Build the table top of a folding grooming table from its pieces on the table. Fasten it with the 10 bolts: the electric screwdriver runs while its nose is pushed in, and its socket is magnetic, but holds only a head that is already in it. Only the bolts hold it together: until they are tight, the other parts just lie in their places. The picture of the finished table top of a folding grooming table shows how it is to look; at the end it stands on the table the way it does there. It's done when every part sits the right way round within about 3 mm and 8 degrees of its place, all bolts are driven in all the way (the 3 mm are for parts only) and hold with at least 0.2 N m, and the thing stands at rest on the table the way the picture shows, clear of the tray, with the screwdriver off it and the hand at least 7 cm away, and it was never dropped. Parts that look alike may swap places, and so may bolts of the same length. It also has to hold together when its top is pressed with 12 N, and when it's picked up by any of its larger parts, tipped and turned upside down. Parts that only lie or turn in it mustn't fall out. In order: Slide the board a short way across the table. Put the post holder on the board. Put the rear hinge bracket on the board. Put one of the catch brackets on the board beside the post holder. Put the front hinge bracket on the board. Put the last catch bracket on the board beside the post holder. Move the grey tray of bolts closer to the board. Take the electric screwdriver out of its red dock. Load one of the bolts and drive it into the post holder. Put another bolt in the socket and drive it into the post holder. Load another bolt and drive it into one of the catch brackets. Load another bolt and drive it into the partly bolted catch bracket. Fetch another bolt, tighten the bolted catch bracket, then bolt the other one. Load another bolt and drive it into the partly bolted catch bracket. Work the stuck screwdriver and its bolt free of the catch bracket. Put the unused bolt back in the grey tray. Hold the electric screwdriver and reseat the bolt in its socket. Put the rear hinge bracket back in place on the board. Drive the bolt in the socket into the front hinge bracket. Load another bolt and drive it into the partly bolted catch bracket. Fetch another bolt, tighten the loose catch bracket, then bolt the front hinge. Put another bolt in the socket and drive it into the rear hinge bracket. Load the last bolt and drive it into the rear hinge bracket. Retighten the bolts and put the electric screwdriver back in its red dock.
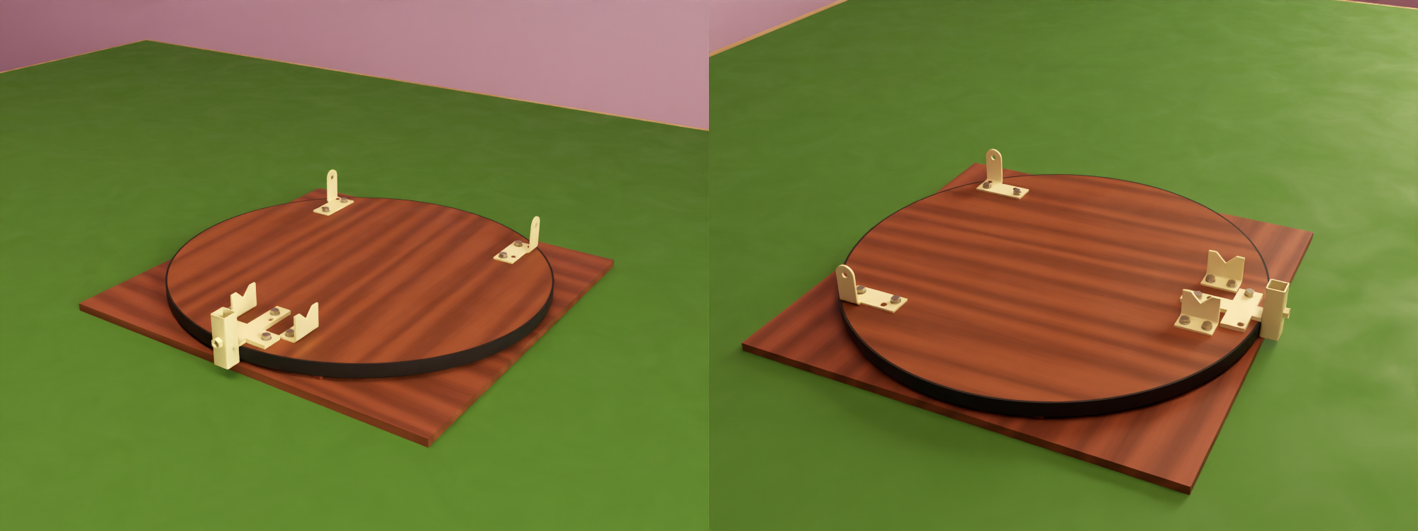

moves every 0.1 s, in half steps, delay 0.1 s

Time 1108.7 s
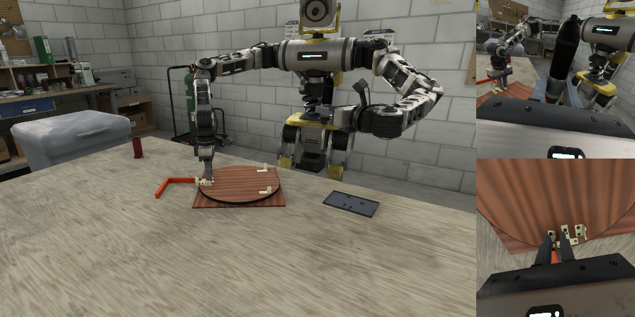C522 R469613489500600501497501400010e467523552 L561546460456500590590503544030e635540462

R500500500500500500497
hold
R500500500500500500495
hold
hold
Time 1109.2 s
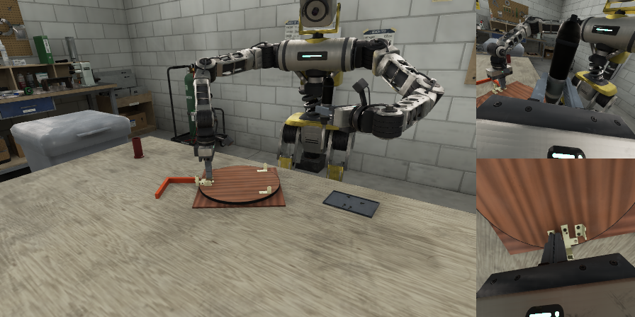C522 R469613489500600501497501400000e467523552 L561546460456501590590503544030e635540462

hold
hold
hold
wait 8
R501500502500500500514
R501500502500500500506
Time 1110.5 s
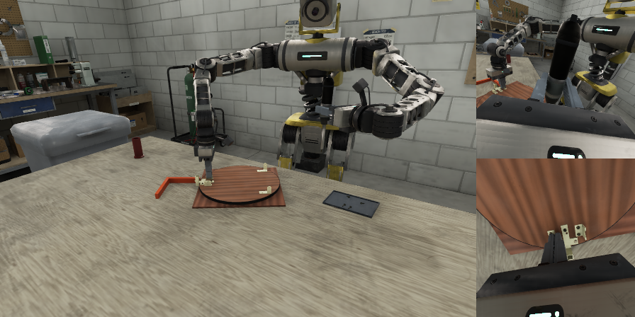C522 R469613489500600501497501400000e467523552 L561546460456500590590503544030e635540462

R500500500500500500507
hold
hold
hold
hold
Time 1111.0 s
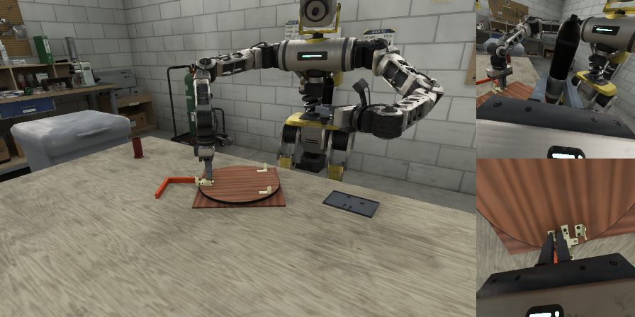C522 R469613489500600501497501400008e467523552 L561546460456501590590503544030e635540462

hold
hold
R500496500500500500505
R498490501
R497480500
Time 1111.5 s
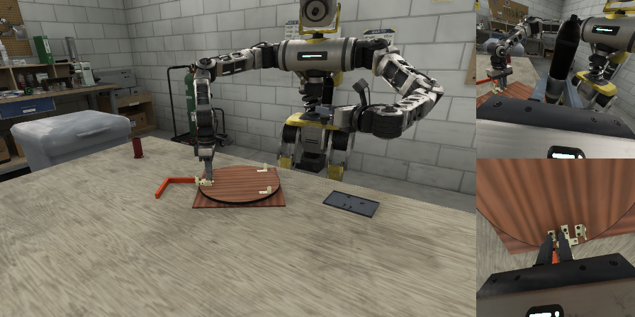C522 R469613489500600501498501400013e467523552 L561546460456500590590503544030e635540462

R500472500500500500507e497478502
R500466500
R498462501500500500504
R501470502
R502478499
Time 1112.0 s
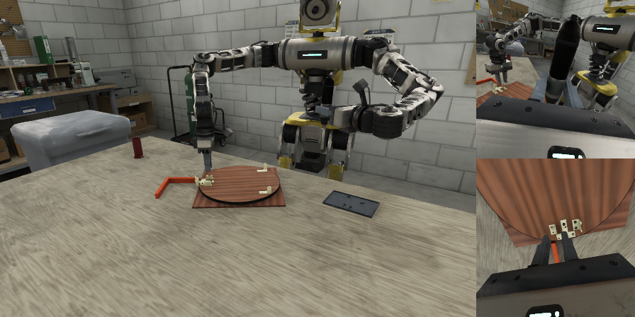C522 R469605489500600501497501400024e465518553 L561546460456500590590503544030e635539462

R503490500
R500496500
hold
hold
hold
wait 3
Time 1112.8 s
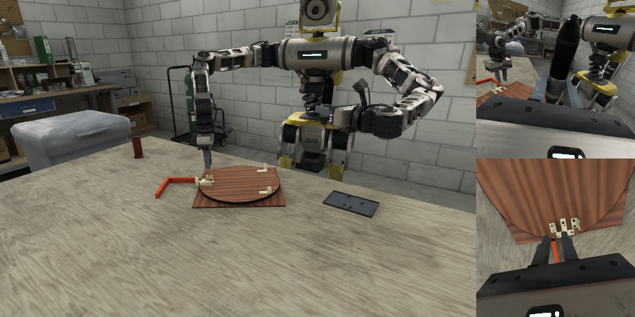C522 R469603489500600501497501400024e465517554 L561546460456501590590503544030e635539462

hold
hold
hold
hold
hold
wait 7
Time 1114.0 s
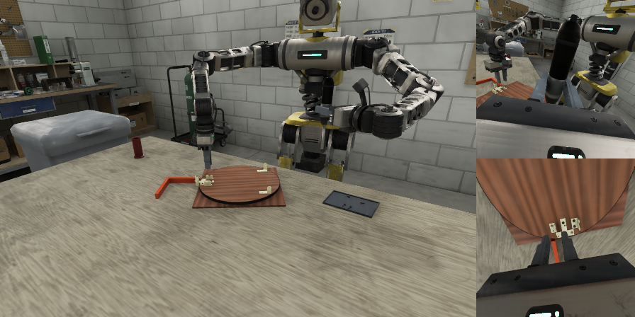C522 R469603489500600501497501400024e465517554 L561546460456501590590503544030e635539462

hold
hold
hold
hold
hold
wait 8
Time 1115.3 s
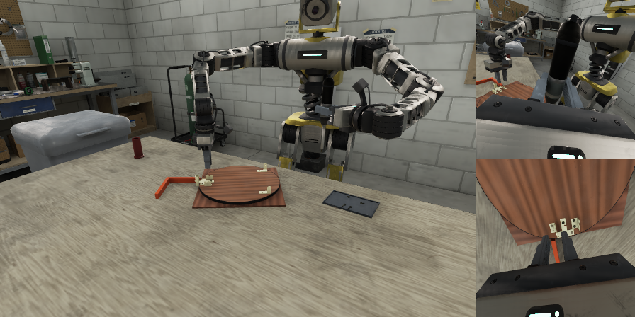C522 R469603489500600501497501400024e465517554 L561546460456501590590503544030e635539462

hold
hold
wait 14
R500494500 L497500502
R500484500500498500500 L492504506
R501470502500492500505 L484510512
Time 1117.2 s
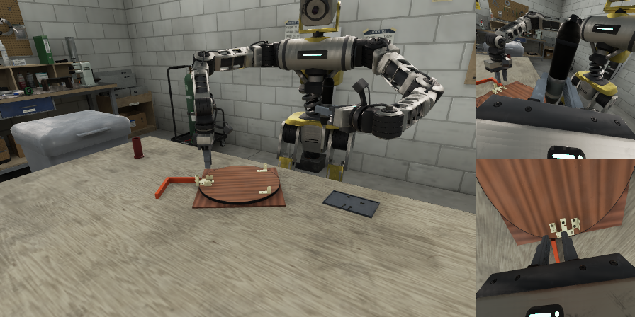C522 R469602489500600501498501400024e465517554 L560546460456501590590503544030e635539462

R504458502500482500500 L474516519
R508454504500468500504 L468520524
R511458502500454500500 L464524526
R516464501500444500504 L462526525
R518468501500438500500 L460526527
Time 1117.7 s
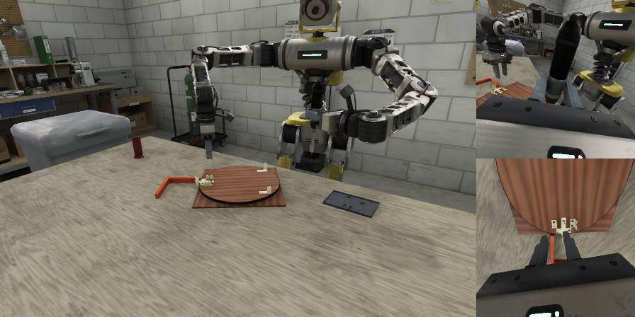C522 R471592489500600501521501402030e464512556 L553551465456500590590503544030e631542463

R517470503500436500504 L460526527
R515470504500436500500 L460524527
R515470504500436500505 L460524527
R517468503500436500500 L460524527
R517468503500436500504e500480503 L461524528
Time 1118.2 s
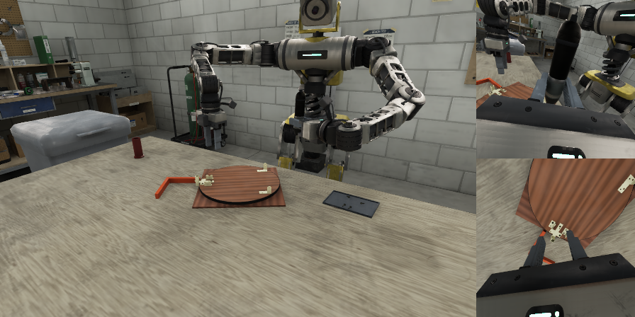C522 R475584490499600500571501430043e463508558 L543558472456501590590503544030e624547465

R516470505502438499500 L460526527e470510507
R516470505502438499504 L463524527
R518470504500436500500 L468520524
R518466501500436500504e501480502 L476512518
R517468503500436500500 L485508511
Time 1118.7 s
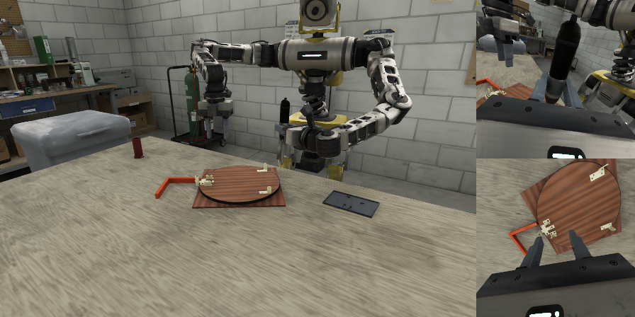C522 R480575491499600500598501482051e463505559 L533565479456500590590503544030e617550467

R517470503500436500504 L492502506
R516470505500436500500 L497502502
R516468505500436500504
R516468505500436500500
R516470505502436499504
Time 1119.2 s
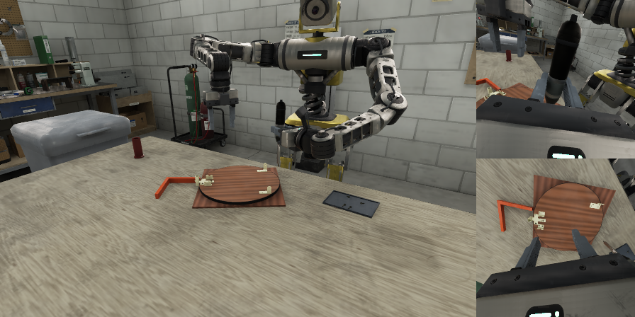C522 R484567492499600499592501540063e463501560 L530566481456501590590503544030e615550468

R518470504502436499500
R518470504500436500503
R518468504500436500500e503484500
R518468504500436500500
R517468503500436500500
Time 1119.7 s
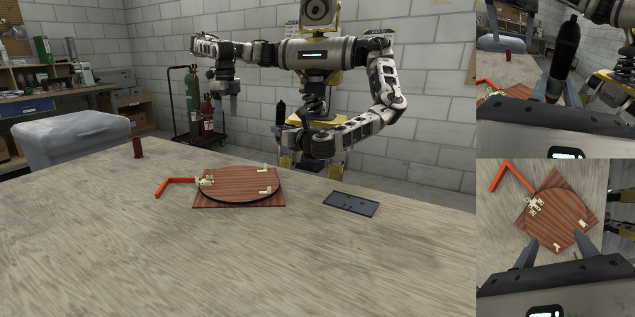C522 R489559493500600499553501585070e463499561 L530566481456501590590503544030e615550468

R517470503500436500500
R517468503500436500500
R518468504500436500506
R518470504500436500500
R518472504500436500500e506486495
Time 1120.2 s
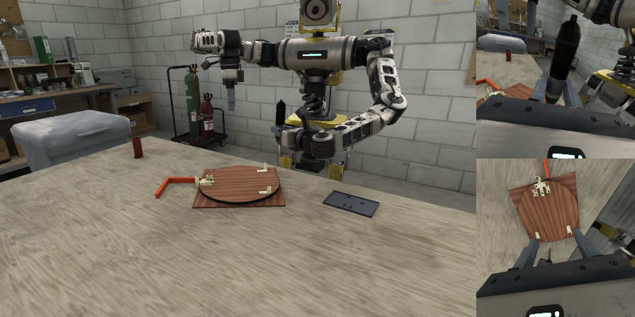C522 R493550494500600498496502600074e464496560 L530566481456501590590503544030e615550468

R517472503500438500497
R517470503500438500500
R518470504502436499500
R520470503500436500500
R518470501500440500500
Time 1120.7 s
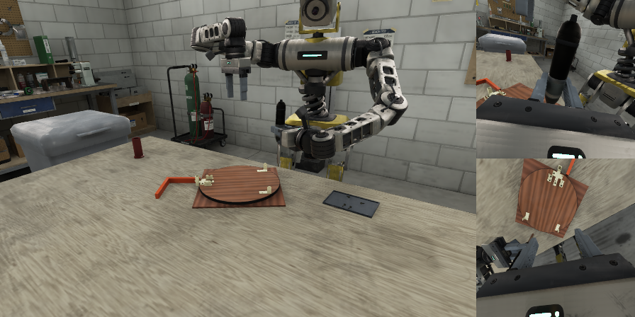C522 R498542495501600499441501581073e465494559 L530566481456501590590503544030e615550468

R523474498501450502500
R532482489501464502500
R546490481500476500500
R556496474e527486458
R560498471
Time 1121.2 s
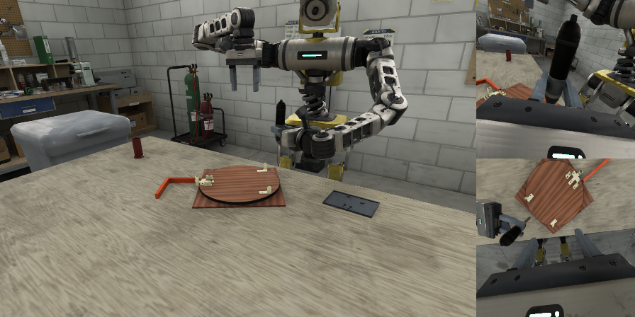C522 R506536493501600499414501550073e468492554 L530566481456501590590503544030e615550468

R562498470500500500500
R565498470
R562500470
R559500472
R554498476
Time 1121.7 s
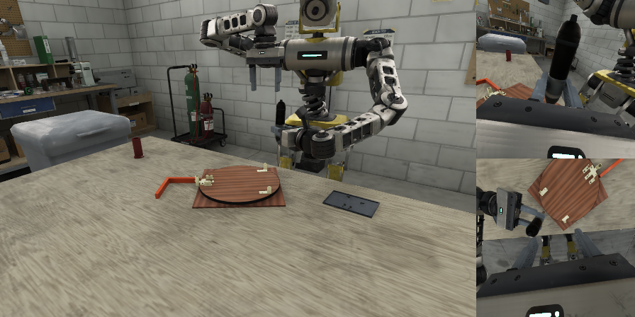C522 R523536485501600500413501549073e477489541 L530566481456501590590503544030e615550468

R546498479
R531500485
R517502490
hold
hold
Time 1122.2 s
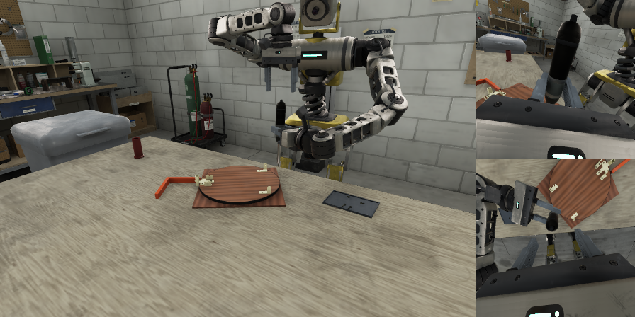C522 R533536480501600500413501549073e485489533 L530566481456501590590503544030e615550468

hold
hold
R501500502
hold
hold
hold
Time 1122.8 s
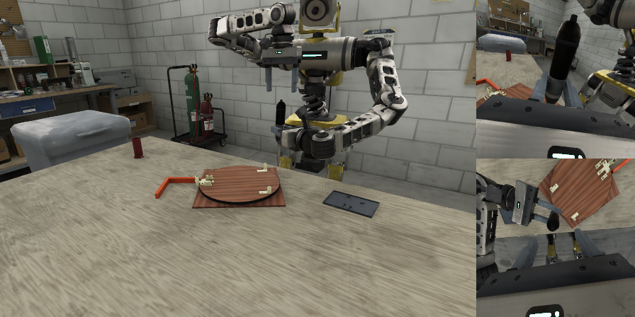C522 R533536480501600499413501549073e485489533 L530566481456501590590503544030e615550468

hold
hold
hold
hold
hold
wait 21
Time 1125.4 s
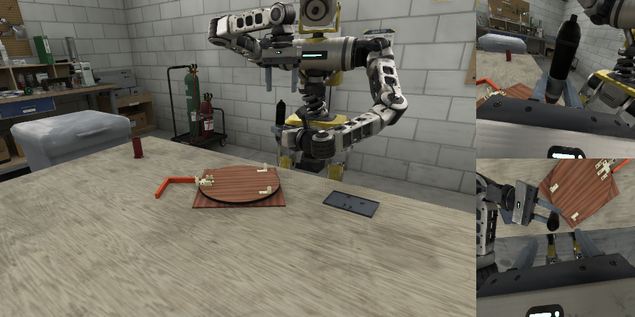C522 R533536480501600499413501549073e485489533 L530566481456501590590503544030e615550468

hold
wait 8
R499504498
R499510496498500501500
R500520493e503500498
R500532490498500504500
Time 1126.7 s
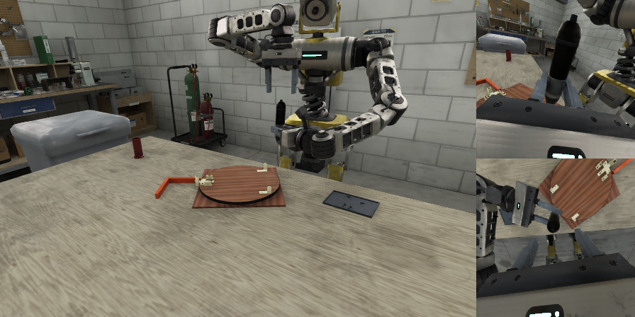C522 R533537479500600499413501549073e485489533 L530566481456501590590503544030e615550468

R500542490
R500550493497500502500
R499552496
R498554497
R497550500
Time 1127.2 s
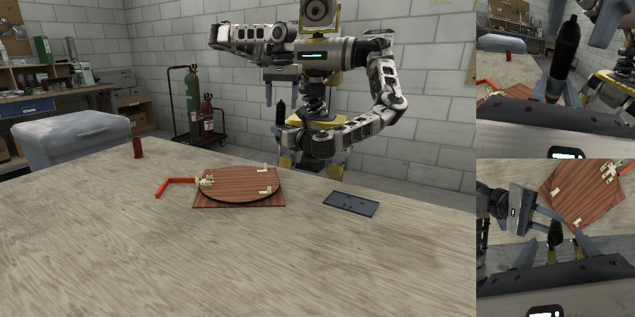C522 R533550477498600497413500549073e485493532 L530566481456501590590503544030e615550468

R496542501
R497530500
R500520500
R500512500
hold
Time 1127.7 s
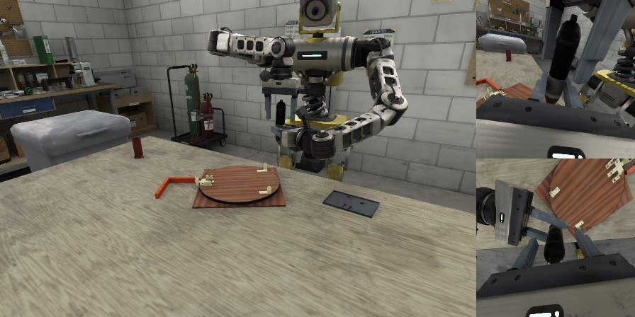C522 R532559477498600497413500549073e484498531 L530566481456501590590503544030e615550468

R500500500
R500498500500500500490
R500500500
hold
hold
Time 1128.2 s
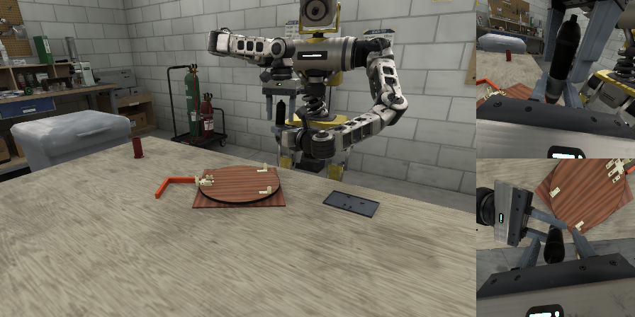C522 R532559477498600497413500549063e484498531 L530566481456501590590503544030e615550468

R501500502500500500473
hold
hold
hold
R500500500500500500474
hold
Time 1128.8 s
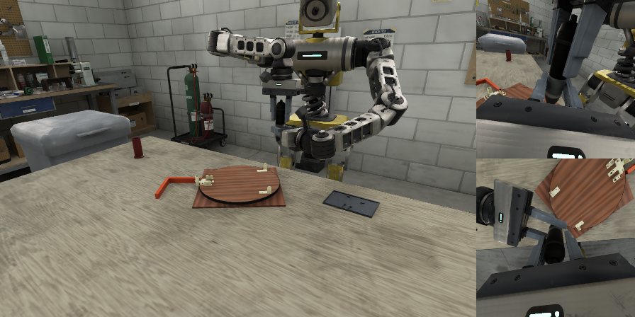C522 R532559477498600497413500549036e484498531 L530566481456501590590503544030e615550468

hold
hold
R500500500500500500490
R500500500500500500490
R500500500500500500490
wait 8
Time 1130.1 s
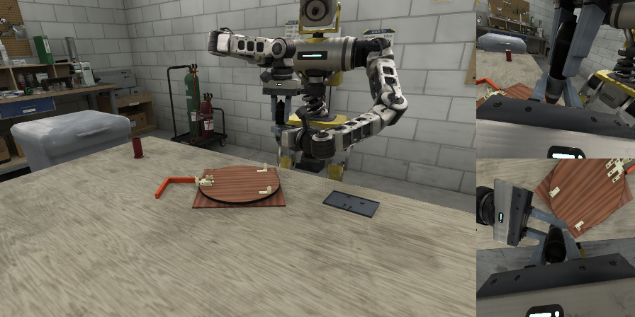C522 R532559477498600497413499549031e484498531 L530566481456501590590503544030e615550468

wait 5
L500498500500500503515
L500498500500500503508
L501500502500500500500
L501502502
L500502500500500500519
hold
